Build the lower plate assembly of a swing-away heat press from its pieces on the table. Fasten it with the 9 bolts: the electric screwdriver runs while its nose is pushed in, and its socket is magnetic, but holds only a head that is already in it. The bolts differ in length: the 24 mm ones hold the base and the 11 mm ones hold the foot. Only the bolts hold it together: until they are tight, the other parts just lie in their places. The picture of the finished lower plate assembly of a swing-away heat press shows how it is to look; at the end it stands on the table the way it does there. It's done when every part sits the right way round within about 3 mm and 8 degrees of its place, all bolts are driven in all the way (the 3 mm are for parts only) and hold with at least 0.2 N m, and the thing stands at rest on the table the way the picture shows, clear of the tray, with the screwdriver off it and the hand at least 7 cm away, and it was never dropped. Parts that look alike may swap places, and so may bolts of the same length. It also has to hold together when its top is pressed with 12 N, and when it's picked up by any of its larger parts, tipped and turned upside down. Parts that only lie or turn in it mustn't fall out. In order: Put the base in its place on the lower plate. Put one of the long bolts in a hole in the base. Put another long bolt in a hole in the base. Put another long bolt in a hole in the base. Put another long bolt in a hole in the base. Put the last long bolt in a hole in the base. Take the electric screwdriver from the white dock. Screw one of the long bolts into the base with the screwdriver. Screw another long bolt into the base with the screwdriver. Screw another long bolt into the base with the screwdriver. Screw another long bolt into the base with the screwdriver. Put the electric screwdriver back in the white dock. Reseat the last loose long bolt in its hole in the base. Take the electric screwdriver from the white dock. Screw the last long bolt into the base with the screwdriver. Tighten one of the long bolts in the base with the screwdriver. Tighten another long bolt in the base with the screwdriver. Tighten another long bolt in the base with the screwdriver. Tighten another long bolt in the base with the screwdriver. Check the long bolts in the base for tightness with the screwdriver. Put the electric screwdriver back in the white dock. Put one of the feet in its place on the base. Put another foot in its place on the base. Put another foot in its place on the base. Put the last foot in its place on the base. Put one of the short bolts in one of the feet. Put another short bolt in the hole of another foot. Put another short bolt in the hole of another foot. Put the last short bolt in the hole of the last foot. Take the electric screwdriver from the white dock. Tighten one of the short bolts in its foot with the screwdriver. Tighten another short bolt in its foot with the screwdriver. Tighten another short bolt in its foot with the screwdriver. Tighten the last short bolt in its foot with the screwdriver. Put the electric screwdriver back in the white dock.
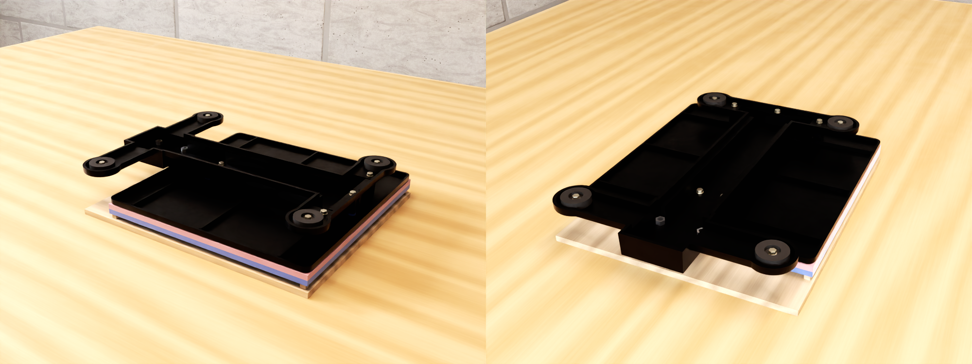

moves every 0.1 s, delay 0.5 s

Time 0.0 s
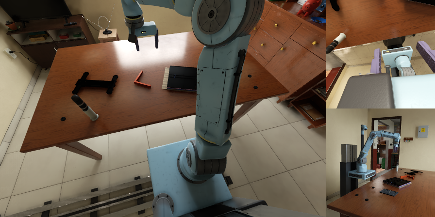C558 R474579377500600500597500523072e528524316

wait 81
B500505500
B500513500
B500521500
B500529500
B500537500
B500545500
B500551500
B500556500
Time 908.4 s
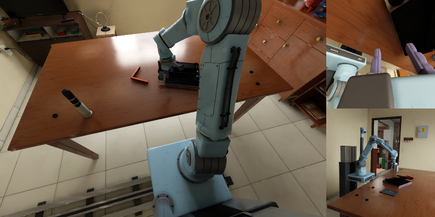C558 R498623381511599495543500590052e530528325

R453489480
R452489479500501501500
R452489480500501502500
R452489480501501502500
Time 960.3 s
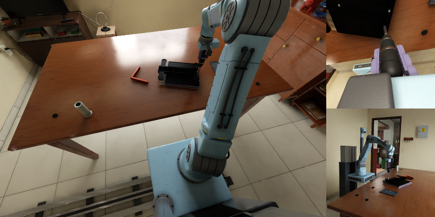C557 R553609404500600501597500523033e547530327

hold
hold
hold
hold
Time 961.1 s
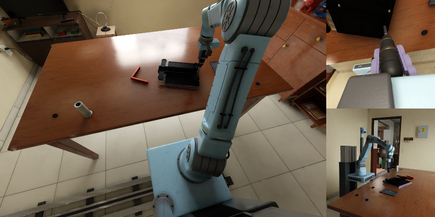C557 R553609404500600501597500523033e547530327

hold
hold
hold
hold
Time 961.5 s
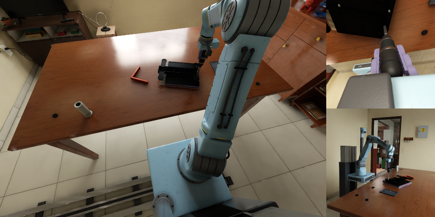C557 R553609404500600501597500523033e547530327

hold
R500503500
hold
hold
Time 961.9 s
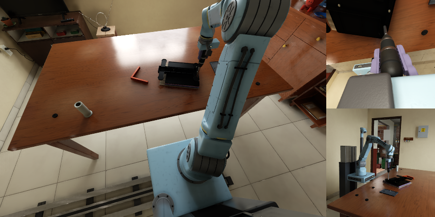C557 R553609404500600501597500523033e547530327

hold
hold
hold
hold
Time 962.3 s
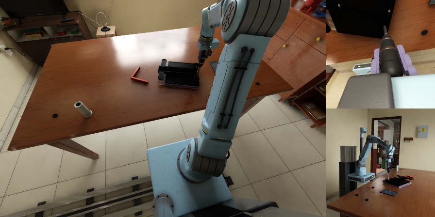C557 R553609404500600501597500523033e547530327

hold
hold
hold
hold
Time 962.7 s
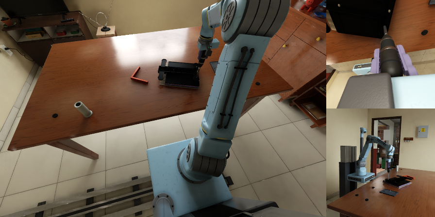C557 R553609404500600501597500523033e547530327

hold
hold
hold
hold
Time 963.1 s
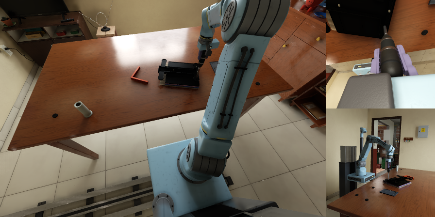C557 R553609404500600501597500523033e547530327

hold
hold
hold
hold
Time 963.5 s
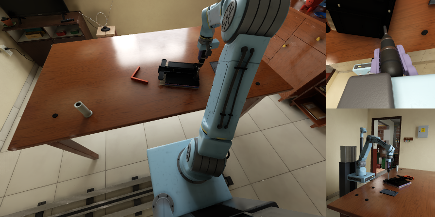C557 R553609404500600501597500523033e547530327

hold
hold
hold
hold
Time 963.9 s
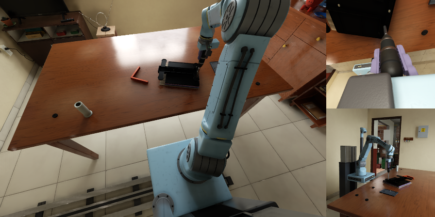C557 R553609404500600501597500523033e547530327

hold
hold
hold
hold
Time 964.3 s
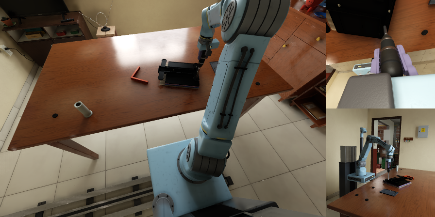C557 R553609404500600501597500523033e547530327

R501503500
hold
hold
hold
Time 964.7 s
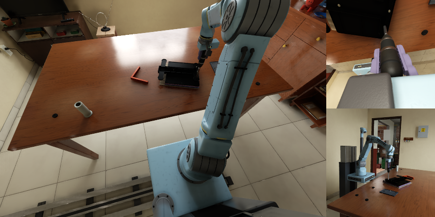C557 R553609404500600501597500523033e547530327

hold
hold
hold
hold
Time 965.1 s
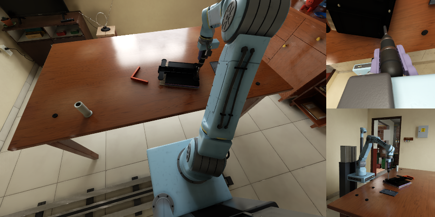C557 R553609404500600501597500523033e547530327

hold
hold
hold
hold
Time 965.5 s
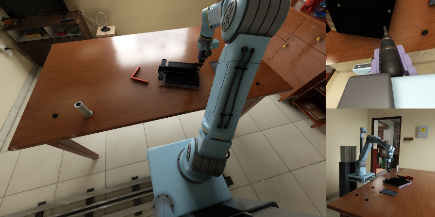C557 R553609404500600501597500523033e547530327

hold
hold
hold
hold
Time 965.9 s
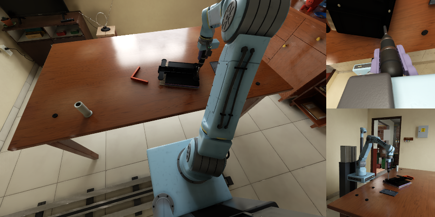C557 R553609404500600501597500523033e547530327

hold
hold
hold
hold
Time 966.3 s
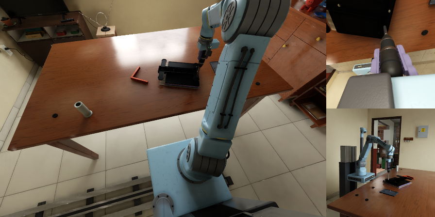C557 R553609404500600501597500523033e547530327

hold
hold
hold
hold
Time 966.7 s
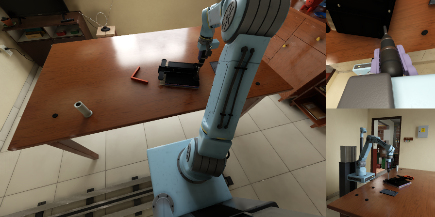C557 R553609404500600501597500523033e547530327

hold
hold
hold
hold
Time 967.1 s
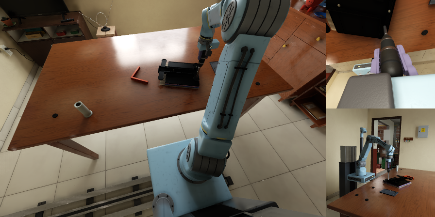C557 R553609404500600501597500523033e547530327

hold
hold
hold
hold
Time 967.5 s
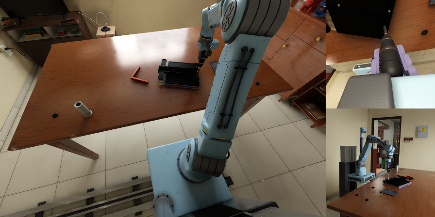C557 R553609404500600501597500523033e547530327

hold
hold
hold
hold
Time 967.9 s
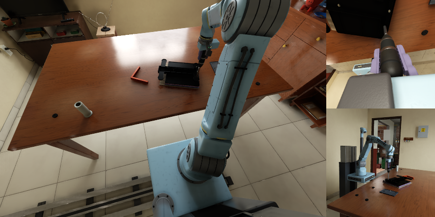C557 R553609404500600501597500523033e547530327

hold
hold
hold
hold
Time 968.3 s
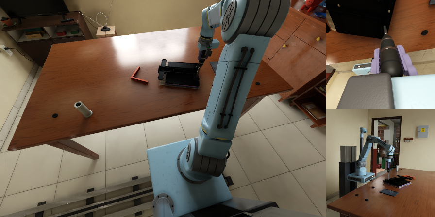C557 R553610404500600501597500523033e547530327

hold
hold
hold
hold
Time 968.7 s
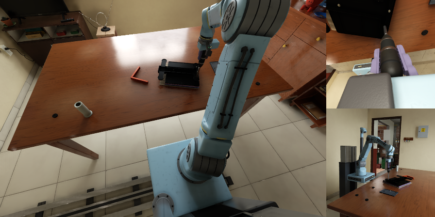C557 R553609404500600501597500523033e547530327

hold
hold
hold
hold
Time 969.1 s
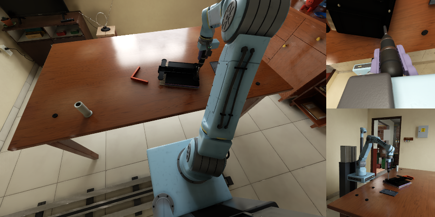C557 R553609404500600501597500523033e547530327

hold
hold
hold
hold
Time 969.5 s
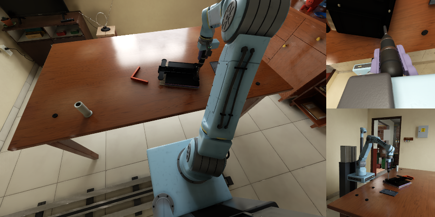C557 R553609404500600501597500523033e547530327

hold
hold
hold
hold
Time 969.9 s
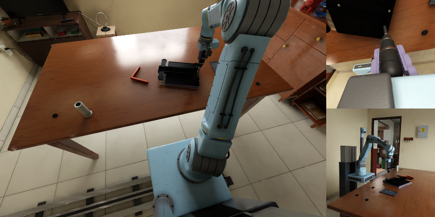C557 R553609404500600501597500523033e547530327

hold
hold
hold
hold
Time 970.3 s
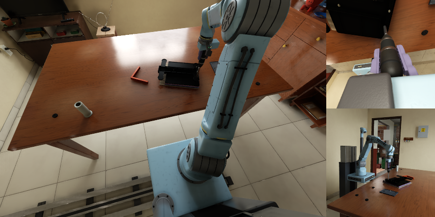C557 R553609404500600501597500523033e547530327

hold
hold
hold
hold
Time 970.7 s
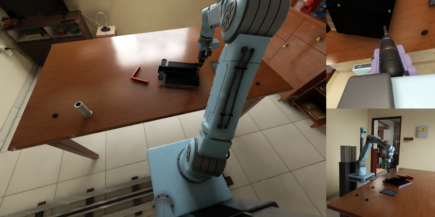C557 R553610404500600501597500523033e547530327

hold
hold
hold
hold
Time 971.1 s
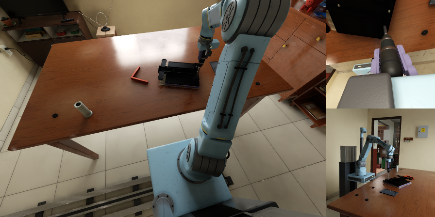C557 R553609404500600501597500523033e547530327

hold
hold
hold
hold
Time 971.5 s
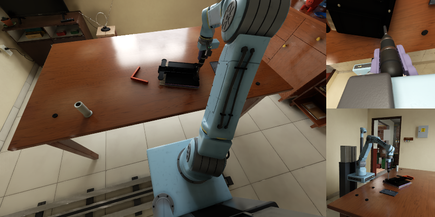C557 R553609404500600501597500523033e547530327

hold
hold
hold
hold
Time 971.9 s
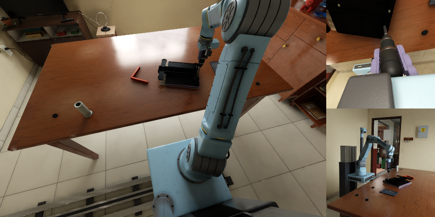C557 R553609404500600501597500523033e547530327

hold
hold
hold
hold
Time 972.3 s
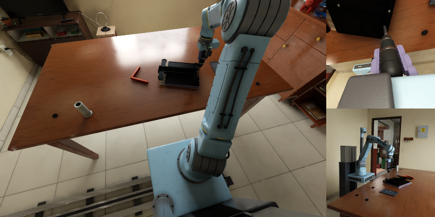C557 R553609404500600501597500523033e547530327

hold
hold
hold
hold
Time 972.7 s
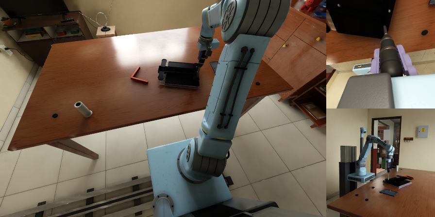C557 R553610404500600501597500523033e547530327

hold
hold
hold
hold
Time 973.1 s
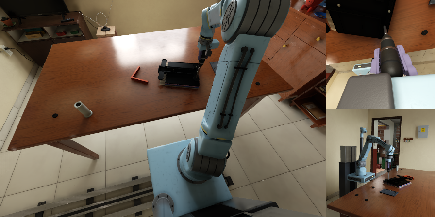C557 R553609404500600501597500523033e547530327

hold
hold
hold
hold
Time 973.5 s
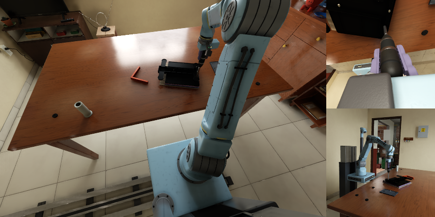C557 R553609404500600501597500523033e547530327

hold
hold
hold
hold
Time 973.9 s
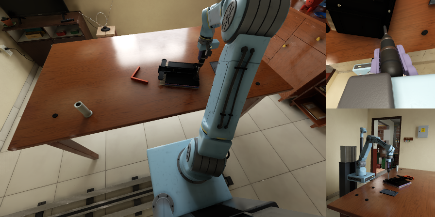C557 R553609404500600501597500523033e547530327

hold
hold
hold
hold
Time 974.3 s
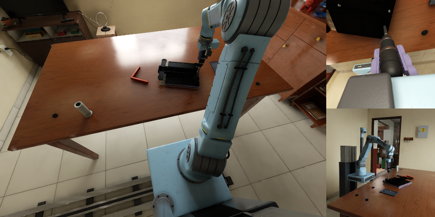C557 R553609404500600501597500523033e547530327

hold
hold
hold
hold
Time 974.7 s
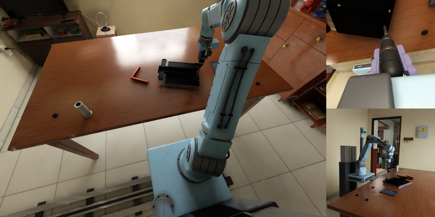C557 R553609404500600501597500523033e547530327

hold
hold
hold
hold
